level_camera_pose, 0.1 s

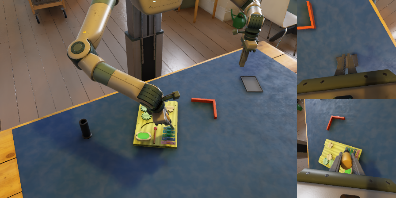R 77 811 715, 29 88 37, 10 36 -93, 34. L 535 828 1150, 0 100 0, 3 0 100, 8. Base. Camera 1736, 0 69 72, 100 0 0
R519703429529588537510536407034 L634707537500600500503500600008 B500500500

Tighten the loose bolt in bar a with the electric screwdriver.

R519699429528589537510535407000 L634707538499600500503500600009
